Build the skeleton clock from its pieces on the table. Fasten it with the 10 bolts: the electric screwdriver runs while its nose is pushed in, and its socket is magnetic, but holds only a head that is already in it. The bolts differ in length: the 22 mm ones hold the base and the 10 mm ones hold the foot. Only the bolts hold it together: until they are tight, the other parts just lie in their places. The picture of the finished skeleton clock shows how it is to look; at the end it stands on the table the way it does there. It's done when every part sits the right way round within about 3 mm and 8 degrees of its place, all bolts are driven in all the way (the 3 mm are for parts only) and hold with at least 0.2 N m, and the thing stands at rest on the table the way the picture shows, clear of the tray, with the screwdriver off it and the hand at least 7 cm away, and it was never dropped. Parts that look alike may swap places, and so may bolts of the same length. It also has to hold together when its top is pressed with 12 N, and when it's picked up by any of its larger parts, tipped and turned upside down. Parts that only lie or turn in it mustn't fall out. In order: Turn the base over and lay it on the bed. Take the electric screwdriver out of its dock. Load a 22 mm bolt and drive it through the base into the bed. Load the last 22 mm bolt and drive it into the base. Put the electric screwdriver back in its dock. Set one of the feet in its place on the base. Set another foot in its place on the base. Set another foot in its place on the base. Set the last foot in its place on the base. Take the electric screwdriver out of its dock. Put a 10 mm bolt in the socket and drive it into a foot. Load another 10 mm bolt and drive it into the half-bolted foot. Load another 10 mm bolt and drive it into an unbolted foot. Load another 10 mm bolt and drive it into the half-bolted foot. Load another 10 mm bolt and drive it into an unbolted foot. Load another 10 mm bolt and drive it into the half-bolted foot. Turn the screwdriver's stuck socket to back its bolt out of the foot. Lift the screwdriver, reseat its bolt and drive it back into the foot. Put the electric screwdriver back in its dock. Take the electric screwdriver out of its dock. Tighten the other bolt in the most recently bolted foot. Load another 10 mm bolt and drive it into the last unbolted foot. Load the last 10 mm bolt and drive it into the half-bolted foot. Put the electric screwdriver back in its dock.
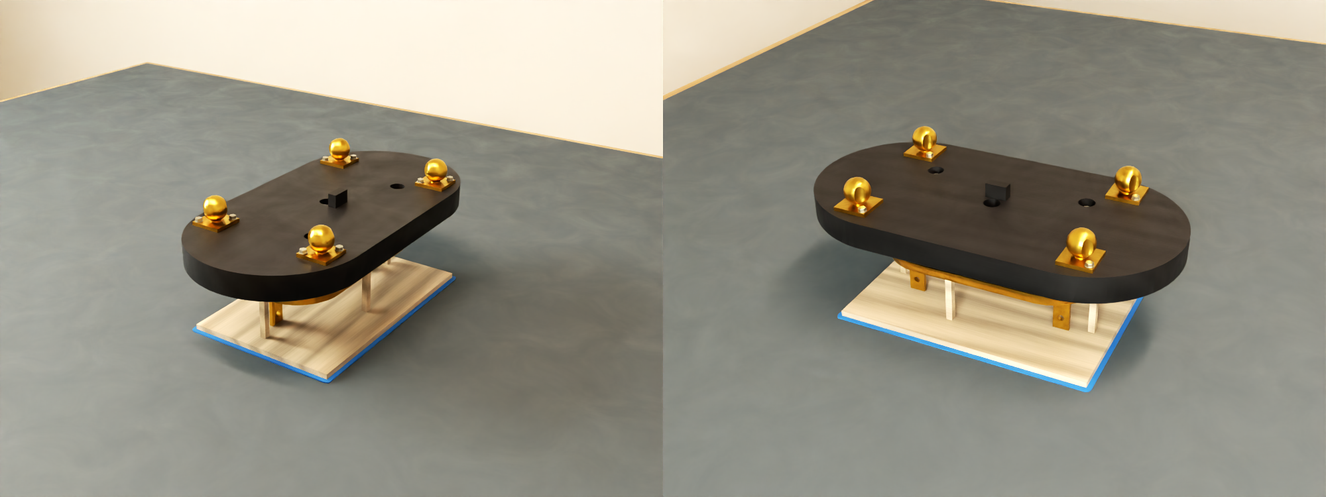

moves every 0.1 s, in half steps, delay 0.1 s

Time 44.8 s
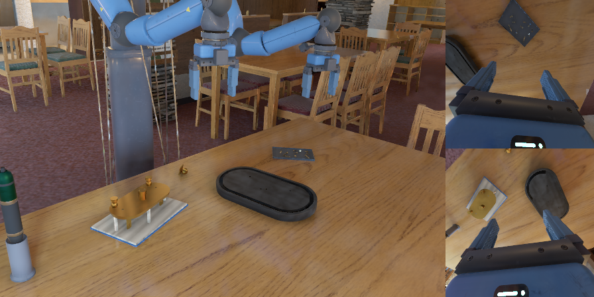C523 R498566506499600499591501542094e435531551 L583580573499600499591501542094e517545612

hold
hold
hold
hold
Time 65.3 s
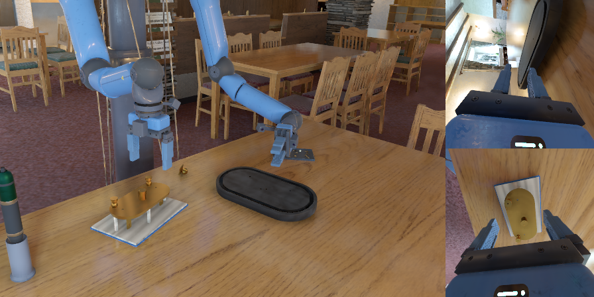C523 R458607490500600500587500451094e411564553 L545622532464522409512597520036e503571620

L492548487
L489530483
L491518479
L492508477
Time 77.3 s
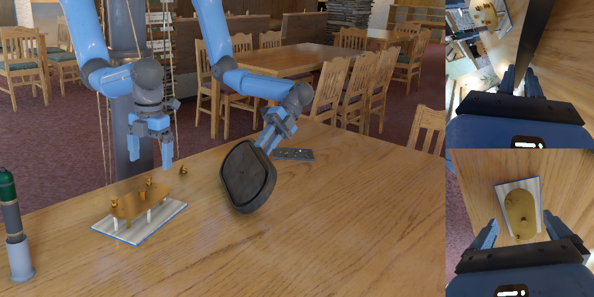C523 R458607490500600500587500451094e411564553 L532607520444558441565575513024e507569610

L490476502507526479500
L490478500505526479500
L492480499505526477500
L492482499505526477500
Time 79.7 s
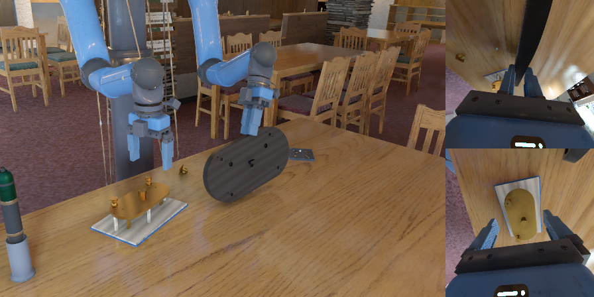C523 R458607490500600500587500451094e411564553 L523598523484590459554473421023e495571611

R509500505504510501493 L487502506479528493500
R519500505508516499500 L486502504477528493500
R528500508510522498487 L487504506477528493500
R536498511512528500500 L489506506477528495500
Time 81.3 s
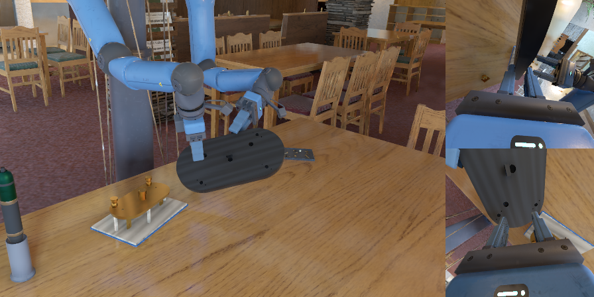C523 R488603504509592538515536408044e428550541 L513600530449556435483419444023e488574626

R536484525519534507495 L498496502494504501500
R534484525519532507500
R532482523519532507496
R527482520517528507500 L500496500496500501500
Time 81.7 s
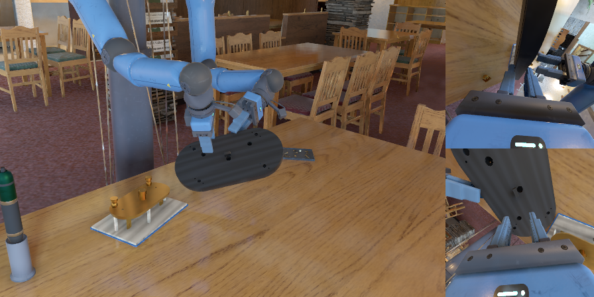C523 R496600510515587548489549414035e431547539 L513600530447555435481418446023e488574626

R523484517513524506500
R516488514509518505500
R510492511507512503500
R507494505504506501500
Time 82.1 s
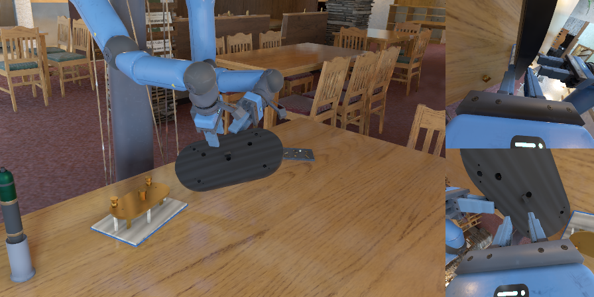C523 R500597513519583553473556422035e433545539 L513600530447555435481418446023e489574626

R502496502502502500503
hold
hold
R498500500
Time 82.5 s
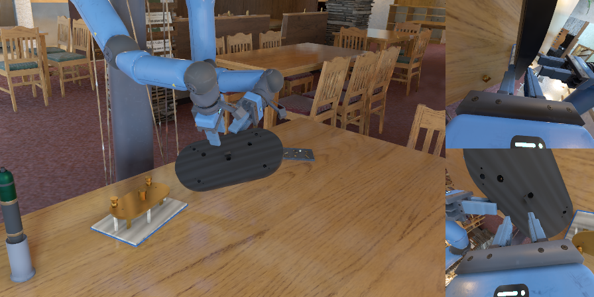C523 R501596513520582554471557423035e433545539 L513600530447555435481418446023e489574626

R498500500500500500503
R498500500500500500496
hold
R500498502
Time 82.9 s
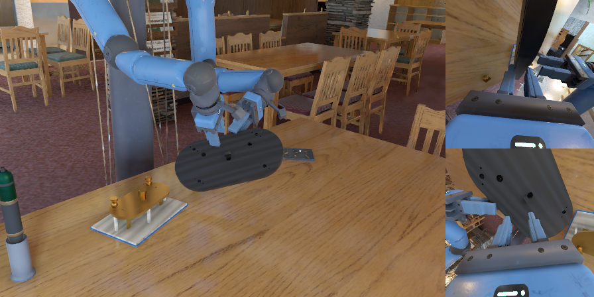C523 R501597513520582554471557423034e433545538 L513600530447555435481418446023e489574626

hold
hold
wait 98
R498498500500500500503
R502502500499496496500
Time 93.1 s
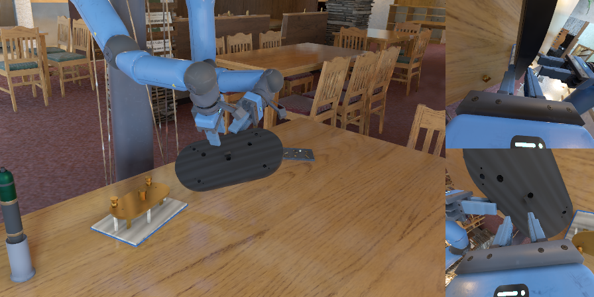C523 R501597513520582554471557423034e433545539 L513600530447555435481418446023e489574626

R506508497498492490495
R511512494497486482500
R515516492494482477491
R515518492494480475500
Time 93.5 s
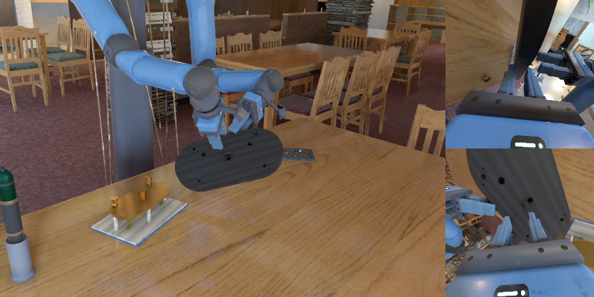C523 R503599512523581554483558420030e434544538 L513600530447555435481418446023e489574626

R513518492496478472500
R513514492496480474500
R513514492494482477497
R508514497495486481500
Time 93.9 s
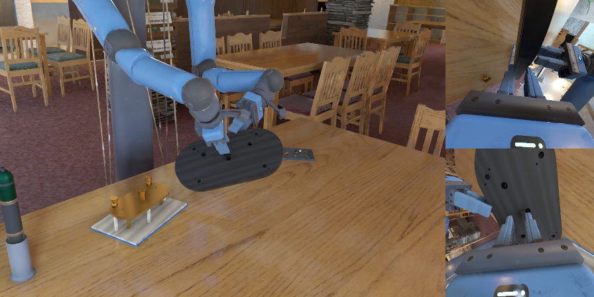C523 R506603510530577556508557418022e435540535 L513600530447555435481418446023e489574626

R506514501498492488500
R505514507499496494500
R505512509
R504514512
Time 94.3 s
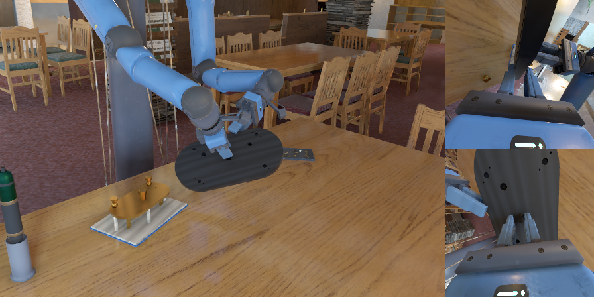C523 R508606511533575557517554418022e436538533 L513600530447555435481418446023e489574626

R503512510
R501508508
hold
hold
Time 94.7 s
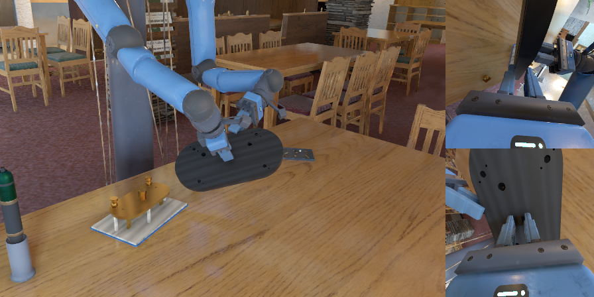C523 R508609513533576557517554418022e437538534 L513600530447555435481418446023e489574626

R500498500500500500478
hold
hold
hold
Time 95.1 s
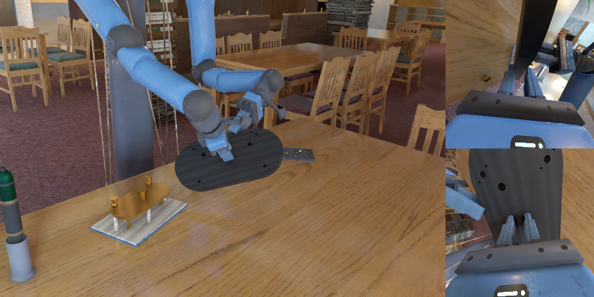C523 R508609513533575557517554418022e437537533 L513600530447555435481418446023e489574626

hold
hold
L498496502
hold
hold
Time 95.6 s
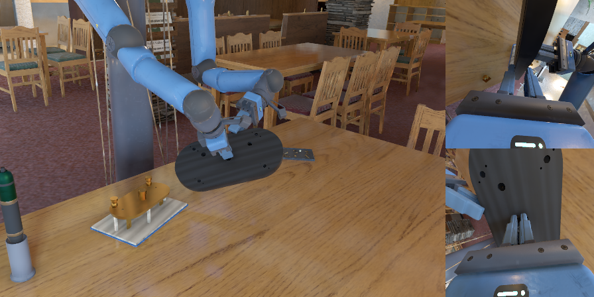C523 R508609513533576557517554418008e437537533 L513600530447555435481418446023e488574626

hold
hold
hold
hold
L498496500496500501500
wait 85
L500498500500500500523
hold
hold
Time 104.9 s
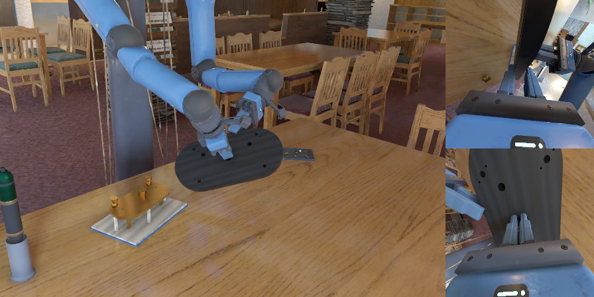C523 R508609513533575557517554418008e437537533 L512600530447555435481418446023e488574626

hold
L498498502498500500500
hold
L501498504
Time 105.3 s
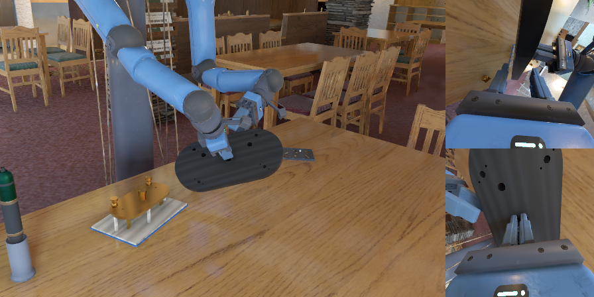C523 R508609513532576557517554418008e437537534 L512600530447555435481418446046e488574626

L510488513
L520476525
L529470534
R498494500500498498500 L534470539504498501505
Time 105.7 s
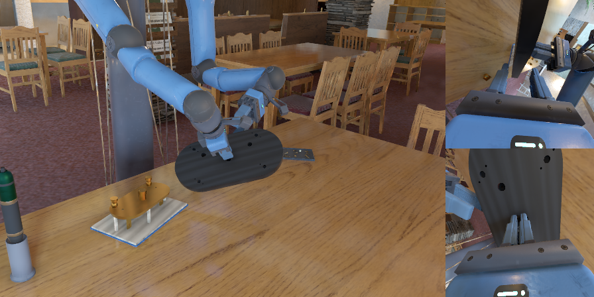C523 R508609513532576557517554418008e437537534 L515598533447554435481418447046e488574627

R497480490494496499500 L539480541512492502500
R491464479486494498500 L539494541521484505500
R483450468479490497500 L541508540529474508500
R478444459473486498500 L543518542538466508500
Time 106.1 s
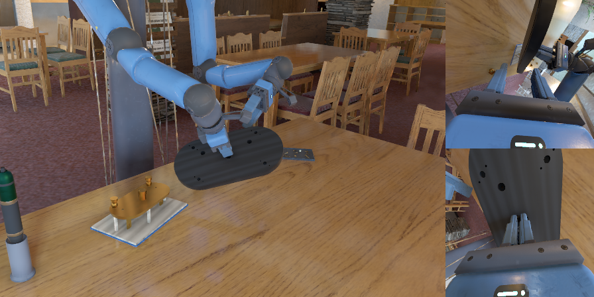C523 R508605510531579553520549415008e435540535 L523594542450559436487422439051e490574627

R475450455472482500500 L545524544542462510500
R469466458474480502500 L549528545542460510505
R466480463478478501500 L550526547540456508500
R461492468478474501500 L546524548540454508503
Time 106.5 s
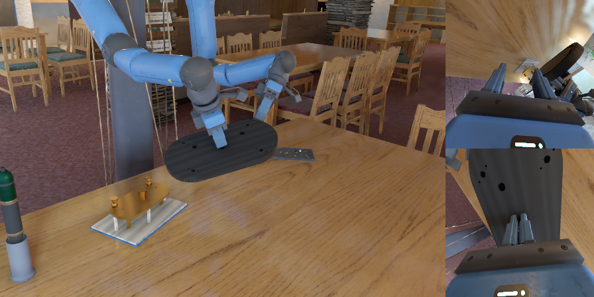C523 R502596501525589539531531410008e433543536 L533599551462574444512444418056e490574627

R453500469478472501500 L546524548539454506500
R447506470480472501500 L549522545537454504503
R443512470484472500500 L547522545535452505500
R437516471484472500500 L547522545535450505500
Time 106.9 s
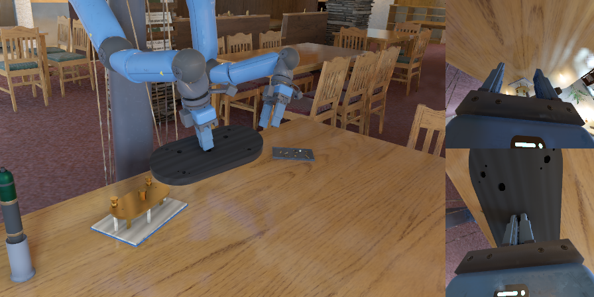C523 R492596493517594528549517415008e429546537 L544604561475586456545470416062e492574627

R431518472484470500500 L547520543533450503500
R425518475486470500500 L549518545530448499505
R420518478488470500500 L548518547530448497500
R414520479488468500500 L546518550530448497503
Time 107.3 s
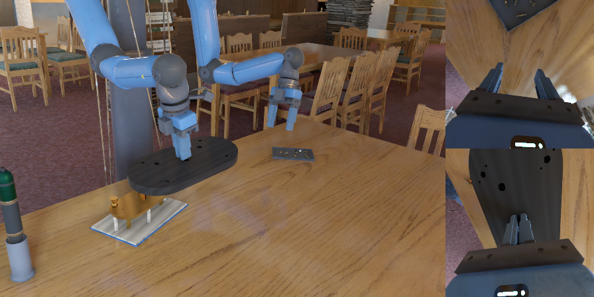C523 R478601487511597520568507427008e422552539 L555609571486595472575491435067e494573625

R412520479490470500500 L543518546528448498500
R416518479492472499500 L541518542526450496500
R431516482492478499500 L536516537523456494500
R450514488494484499500 L529514532517464495500
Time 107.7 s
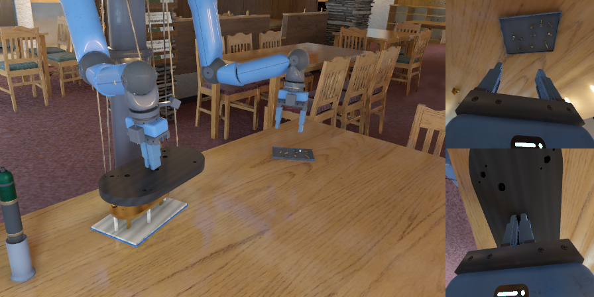C523 R459606482507599514583502445008e413558542 L564614581495599489595501468070e498573624

R469516495 L520508523512474496500
R484516500500496500500 L513504516508484497505
R494510503500498500500 L505502509506492497500
hold
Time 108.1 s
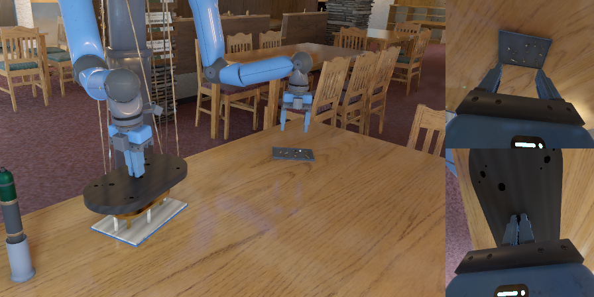C523 R451610480507599512587500451008e409560543 L569616586499600498599501489070e499572623

hold
hold
L500498502498500500497
hold
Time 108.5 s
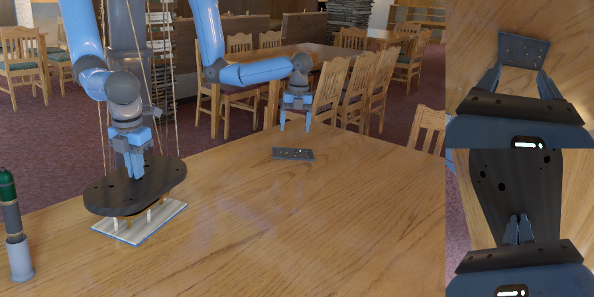C523 R451611480507599512587500452008e409560544 L569616587500600500600500490075e499572623

hold
L498500500
hold
hold
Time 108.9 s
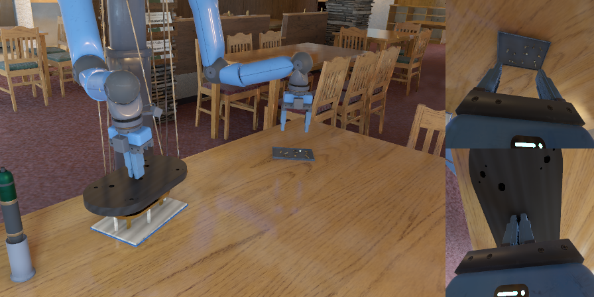C523 R451611480507599512587500452008e409560543 L570616587500600499600500490072e499572623

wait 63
R500498502
R501502504
R503504504
R503502504498500498500
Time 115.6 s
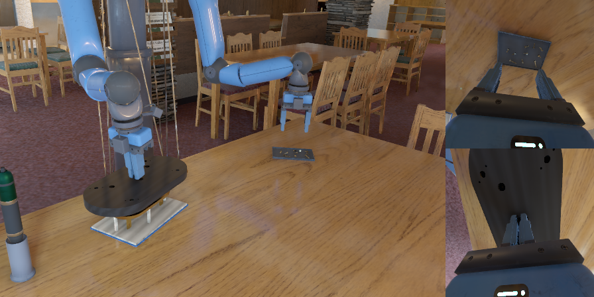C523 R451611481507599512587500452008e409561544 L569616587500600499600500490072e499573623

R500500502
R498500502500500500500
R500500502
R500500502
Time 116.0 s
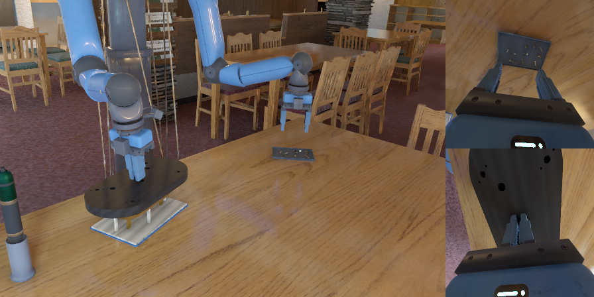C523 R451613481507599511587499452008e409561544 L569616587500600499600500490072e499573623

R500500502
R498502502
hold
R499502504
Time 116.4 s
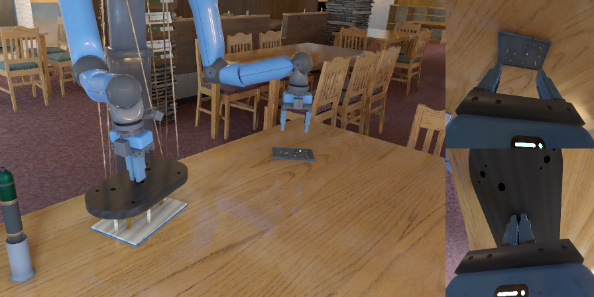C523 R451613481507599511587499452008e409561545 L569616587500600499600500490072e499572623

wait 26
R499500504500500500516
R499504504
hold
hold
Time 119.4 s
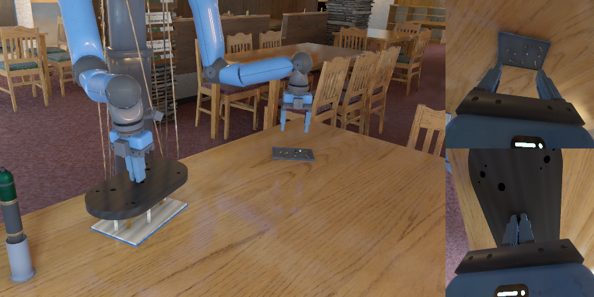C523 R451614481507599511587499451008e408561545 L569616587500600499600500490072e499572623

hold
R500500500
hold
R500498500
R498496500
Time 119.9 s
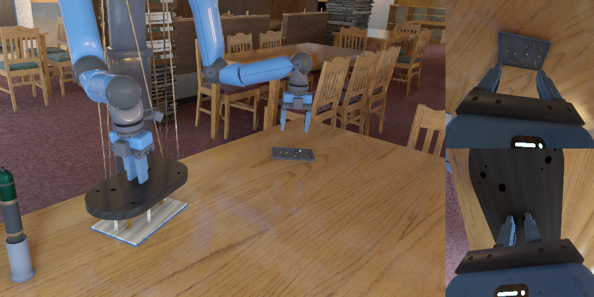C523 R451614481507599511587499451024e408561545 L569616587500600499600500490072e499573623

R498494500
hold
hold
hold
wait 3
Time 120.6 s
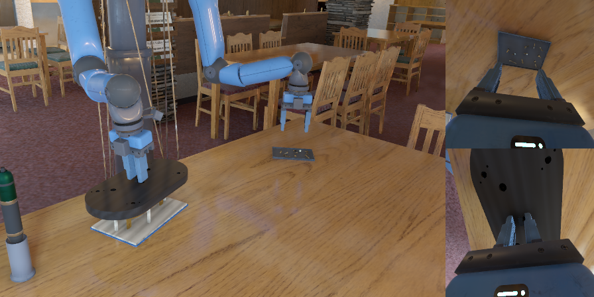C523 R451613481507599511587499451024e408561545 L569616587500600499600500490072e499573623

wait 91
R500488500 L504502499500498500492
R500466498500502500500 L510506498496492501500
R492458489499510494503 L517510495492482499475
R483468480498520486500 L525512492490474498500
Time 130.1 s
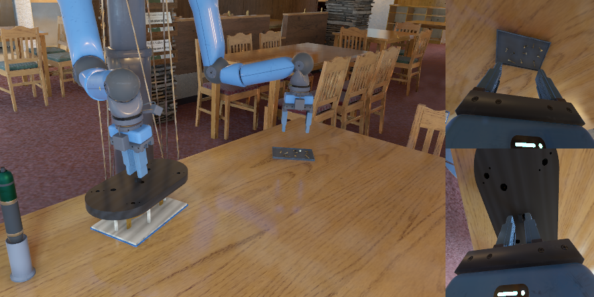C523 R451609481508599511587498450024e408561544 L571617586500600497600500495072e500572623

R472482474499530478506 L531514489486468498460
R465492469500540472500 L537516488481462497470
R462496465499544470503 L537522488483462496468
R462496461499546470500 L533526491486468498500
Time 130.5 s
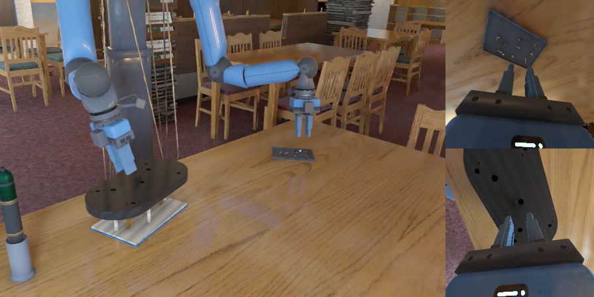C523 R445605475528596506570484430032e402563545 L578621584503599486598500521019e502572623

R459496460502546471503 L525526490490476498500
R453498461504546473500 L517526491494486499500
R450498461504548473503 L509520495496494499500
R448500463506548473500 L504508497
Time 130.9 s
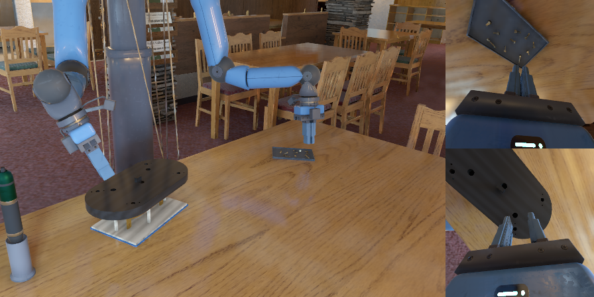C523 R435605466548588494536474411038e394565547 L583627582506598480594501535007e504571623

R446500464506546471504
R444500462506546473500
R441502460506546473503
R439502457506546473500
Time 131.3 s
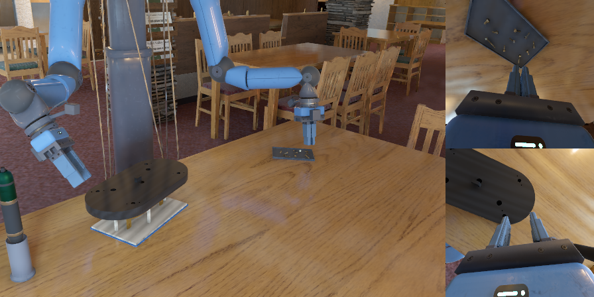C523 R423605458560577478497475403045e387567550 L583627582507598479593501536007e504571623

R436504453506548473504
R436506451506548473500
R435510447504546471504
R435510443502544471500
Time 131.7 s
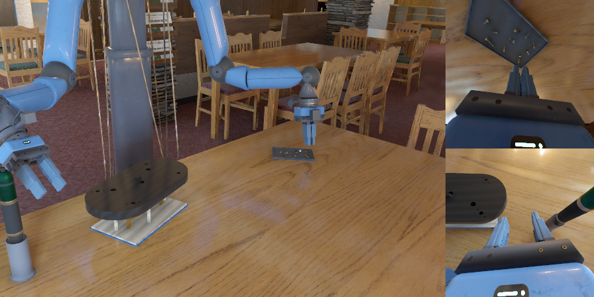C523 R409606447564565459458485410053e382567551 L583627582507598479593501536007e504571623

R439512443500542472504
R447516443498538474500
R458514452497532480500
R472510466498522486500
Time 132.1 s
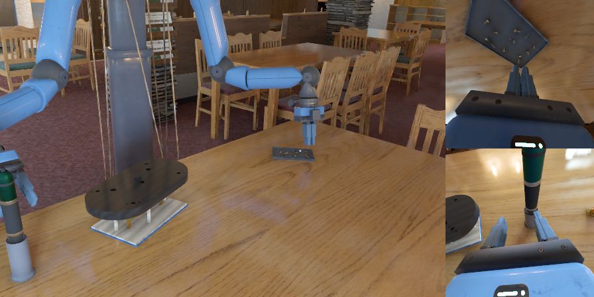C523 R396610435561551440432497427057e378565547 L583627582507598480593501536007e504571623

R485504480499512492500
R493500491
R498500500500502500504
hold
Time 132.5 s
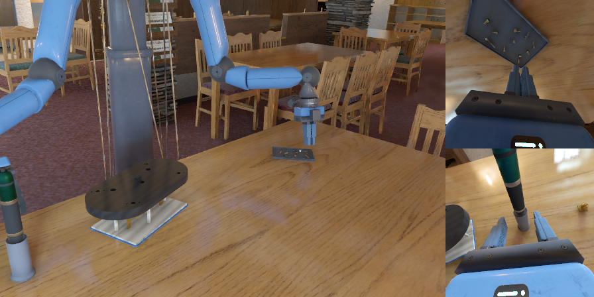C523 R393610431559548435426500433057e376564545 L583627582507598480593501536007e504571623

hold
R502500500
R502500500500500500497
hold
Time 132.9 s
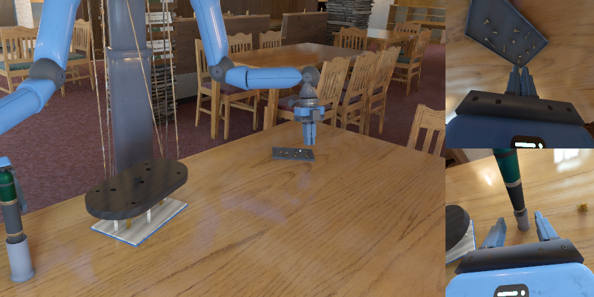C523 R394611431559548435426500433061e376564545 L583627582507598480593501536007e504571623

hold
hold
hold
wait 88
R501500496 L500506498
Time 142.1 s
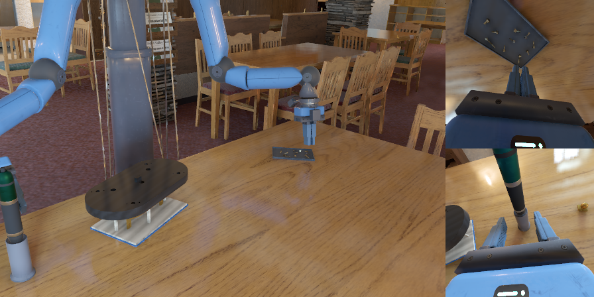C523 R394611431559548435426500433058e376564545 L583627582507598480593501536007e504571623

R510504486 L499522494500496500500
R519506477498500498500 L501536492
R524506472 L501538492500496500500
R526506470500500500493 L501532494
